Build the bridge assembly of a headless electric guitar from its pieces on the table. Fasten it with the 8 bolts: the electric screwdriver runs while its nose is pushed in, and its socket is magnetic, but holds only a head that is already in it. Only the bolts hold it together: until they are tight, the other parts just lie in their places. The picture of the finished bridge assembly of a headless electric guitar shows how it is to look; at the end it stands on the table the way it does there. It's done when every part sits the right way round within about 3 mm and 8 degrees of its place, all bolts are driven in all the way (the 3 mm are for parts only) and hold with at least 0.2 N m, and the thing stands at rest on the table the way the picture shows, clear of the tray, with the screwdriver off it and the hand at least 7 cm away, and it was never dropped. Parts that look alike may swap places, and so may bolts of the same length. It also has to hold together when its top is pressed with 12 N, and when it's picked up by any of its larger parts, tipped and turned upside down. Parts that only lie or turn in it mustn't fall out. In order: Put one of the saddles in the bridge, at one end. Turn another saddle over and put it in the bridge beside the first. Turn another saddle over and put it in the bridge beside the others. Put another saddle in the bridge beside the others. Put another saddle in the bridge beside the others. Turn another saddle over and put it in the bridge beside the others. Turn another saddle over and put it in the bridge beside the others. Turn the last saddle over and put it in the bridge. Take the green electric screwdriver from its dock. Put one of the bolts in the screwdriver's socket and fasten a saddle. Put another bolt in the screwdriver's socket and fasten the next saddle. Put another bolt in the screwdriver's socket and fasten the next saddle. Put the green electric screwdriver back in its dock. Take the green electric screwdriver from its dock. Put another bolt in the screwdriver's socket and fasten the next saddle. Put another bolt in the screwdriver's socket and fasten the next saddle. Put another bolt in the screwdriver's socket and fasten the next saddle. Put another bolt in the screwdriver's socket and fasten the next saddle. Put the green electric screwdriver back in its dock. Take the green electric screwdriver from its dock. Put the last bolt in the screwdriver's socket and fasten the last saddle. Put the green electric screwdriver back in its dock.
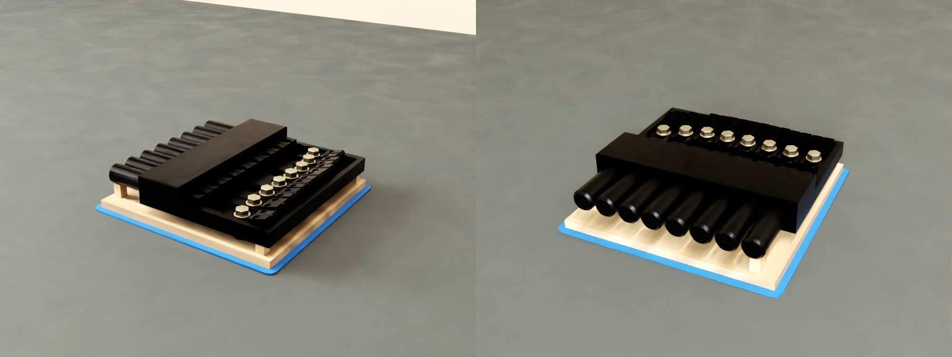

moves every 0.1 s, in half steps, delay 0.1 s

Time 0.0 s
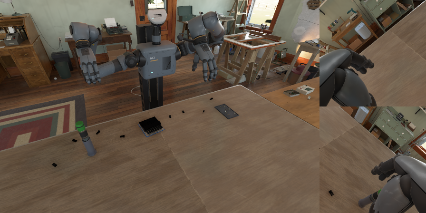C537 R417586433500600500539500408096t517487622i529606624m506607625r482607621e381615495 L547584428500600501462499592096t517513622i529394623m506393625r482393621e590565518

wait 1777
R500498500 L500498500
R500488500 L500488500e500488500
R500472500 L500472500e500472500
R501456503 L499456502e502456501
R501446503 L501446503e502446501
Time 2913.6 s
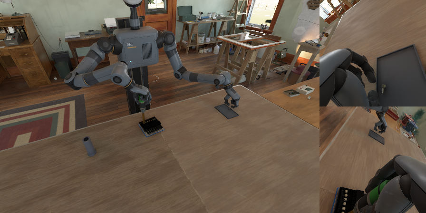C537 R474632439501600504599498514025t517518624i524558625m506561624r486543556e370610463 L625673478500600500430500571005t517469608i525439609m506456575r487460566e541640550

R500508500
hold
hold
R498508499
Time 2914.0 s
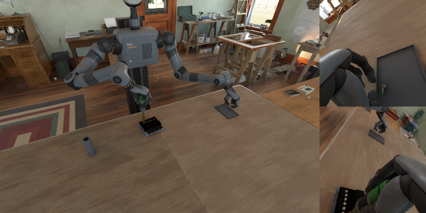C537 R474632439501600504599498514025t517518624i524558625m506561624r486543556e370610463 L625673478500600500430500571005t517469608i525439609m506456575r487460566e541640550

hold
R497508501
hold
R500510500
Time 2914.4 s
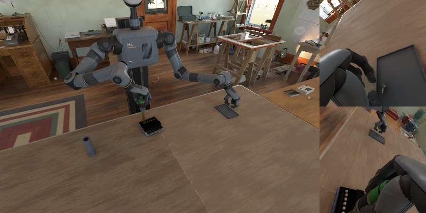C537 R473632439501600504599498514025t517518624i524558625m506561624r486543556e370610463 L625673478500600500430500571005t517469608i525439609m506456575r487460566e541640550

hold
hold
R498508499
R498510499
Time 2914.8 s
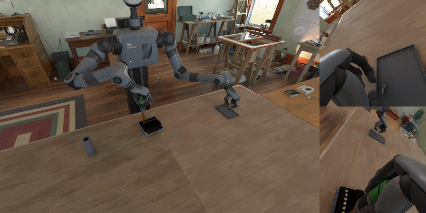C537 R474633439501600504599498514025t517518624i524558625m506561624r486543556e370610463 L625673478500600500430500571005t517469608i525439609m506456575r487460566e541640550

hold
hold
R500508500
hold
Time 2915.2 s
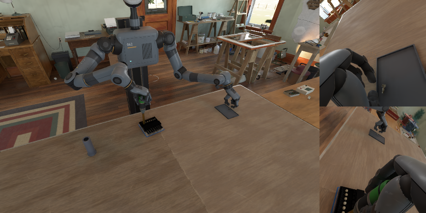C537 R474633439501600504599498514025t517518624i524558625m506561624r486543556e370610463 L625673478500600500430500571005t517469608i525439609m506456575r487460566e541640550

hold
hold
R497510501
Ri500492497
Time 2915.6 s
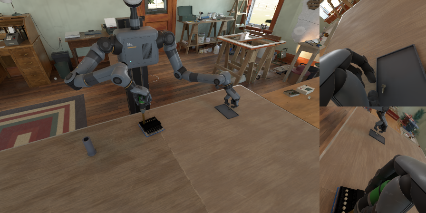C537 R474633439501600504599498515025t513517623i524556624m506561624r486543556e370610463 L625673478500600500430500571005t517469608i525439609m506456575r487460566e541640550

Rt508531493i500495498
Ri500493498
Ri500492497
Rt502529493i500491497
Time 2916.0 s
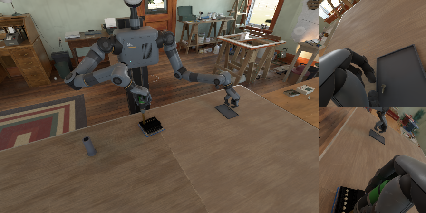C537 R474633439501600504599498515025t517518623i524557625m506561624r486543556e370610463 L625673478500600500430500571005t517469608i525439609m506456575r487460566e541640550

R500508500
Ri500491497
Ri500491497
Ri500491497
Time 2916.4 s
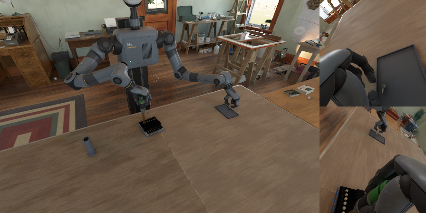C537 R474633439501600504599498514025t517518623i524557625m506561624r486543556e370610463 L625673478500600500430500571005t517469608i525439609m506456575r487460566e541640550

Ri500491497
Ri500491497
hold
hold
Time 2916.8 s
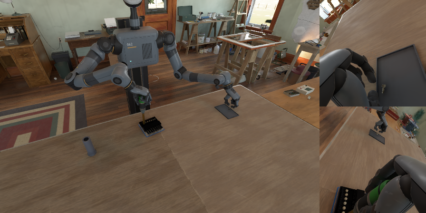C537 R474633439501600504599498514025t517518623i524557625m506561624r486543556e370610463 L625673478500600500430500571005t517469608i525439609m506456575r487460566e541640550

hold
hold
hold
hold
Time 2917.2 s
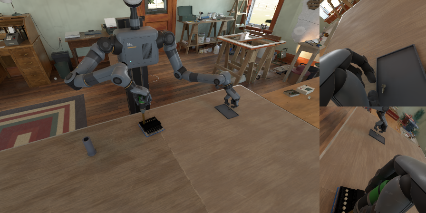C537 R474633439501600504599498514025t517518623i524557625m506561624r486543556e370610463 L625673478500600500430500571005t517469608i525439609m506456575r487460566e541640550

R500504500
R500498500
R500494500
R500492500
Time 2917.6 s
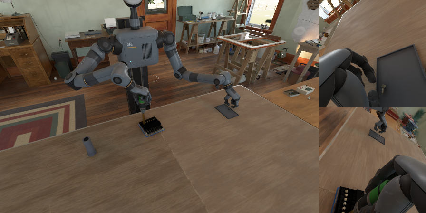C537 R474632439501600504599498514025t517517623i524557625m506561624r486543556e370610463 L625673478500600500430500571005t517469608i525439609m506456575r487460566e541640550

R500484500
R499474502
R499462502
R500460500
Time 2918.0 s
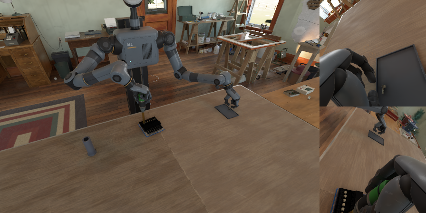C537 R474629439501600504599498514025t517518624i524558625m506561624r486543556e370609462 L625673478500600500430500571005t517469608i525439609m506456575r487460566e541640550

R518464499500494500500
R539472502500484500500
R561472505500476500500
R576466507500470500500
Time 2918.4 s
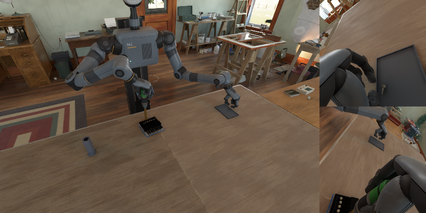C537 R479622439501600505598498522025t517518624i524558625m506561624r486543556e375607457 L624673478500600500430500571005t517469608i525439609m506456575r487460566e541640550

R582462508501468498500
R586460509501468498500
R586460509500468500500
R584460509500468500500t501529492
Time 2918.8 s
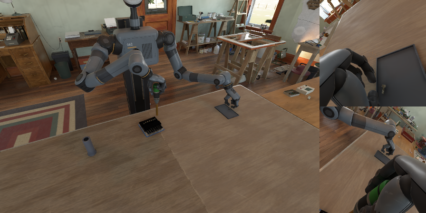C537 R496614441500600505590498544025t517518624i524557625m506561624r486543556e394604447 L625673478500600500430500571005t517469608i525439609m506456575r487460566e541640550

R584460507501468498500
R584462507499468497500
R572466506498472499500
R552476506500480500500
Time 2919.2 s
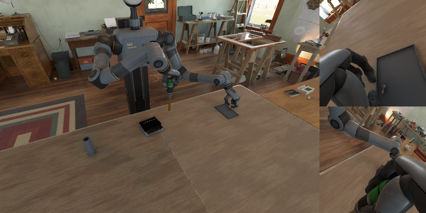C537 R514607442499600506576497565025t517518623i524557625m506561624r486543556e417596442 L625674478500600500430500571005t517469608i525439609m506456575r487460566e541640550

R527484503501490498500
R508492501i500490496
R498496499498500499500
hold
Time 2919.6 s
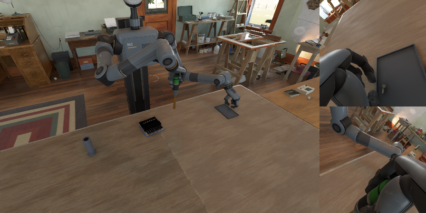C537 R520604443499600506572497570025t517518623i524557625m506561624r486543556e426592442 L625674478500600500430500571005t517469608i525439609m506456575r487460566e541640550

Ri500491497
Ri500491497
hold
hold
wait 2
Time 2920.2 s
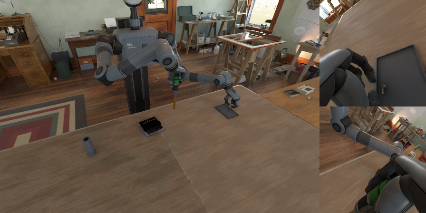C537 R519604443498600506572497570025t517518623i524557625m506561624r486543556e426592442 L625673478500600500430500571005t517469608i525439609m506456575r487460566e541640550

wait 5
Rt500529492
hold
hold
hold
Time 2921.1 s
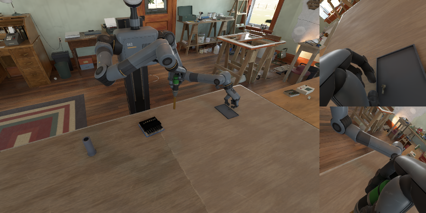C537 R520604443498600506572497570025t516518623i524557625m506561624r486543556e426592442 L625674478500600500430500571005t517469608i525439609m506456575r487460566e541640550

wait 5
Rt501529493
hold
hold
hold
Rt502529492
hold
hold
hold
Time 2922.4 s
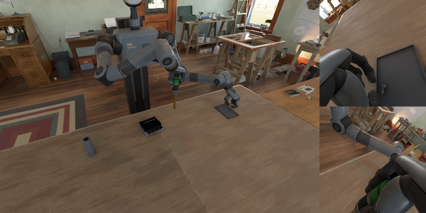C537 R520604443498600506572497570025t516518623i524557625m506561624r486543556e426592442 L625674478500600500430500571005t517469608i525439609m506456575r487460566e541640550

hold
hold
hold
Rt502529493
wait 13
Rt503529492
hold
hold
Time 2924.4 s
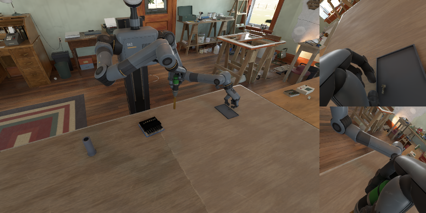C537 R520604443498600506572497570025t517518624i524557625m506561624r486543556e426592442 L625674478500600500430500571005t517469608i525439609m506456575r487460566e541640550

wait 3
Rt501529492i500490496
hold
hold
Rt501529493
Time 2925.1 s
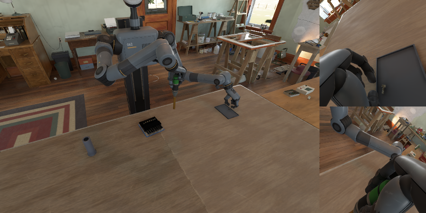C537 R520604443498600506572497570025t518518624i524557625m506561624r486543556e426592442 L625674478500600500430500571005t517469608i525439609m506456575r487460566e541640550

hold
hold
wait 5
Rt500529492
hold
